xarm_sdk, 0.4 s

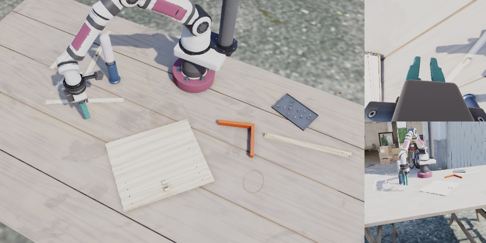R 378 -240 67, 1 0 -100, -59 -80 -1, 19. Camera 862 392 1091, -49 -25 -83, -46 89 0
arm.set_servo_cartesian([377.9, -240.5, 67.1, -179.5, -0.3, -36.5])
arm.set_gripper_position(198)

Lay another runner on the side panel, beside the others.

arm.set_servo_cartesian([320.1, -303.8, 53.3, -179.9, -0.1, -56.5])
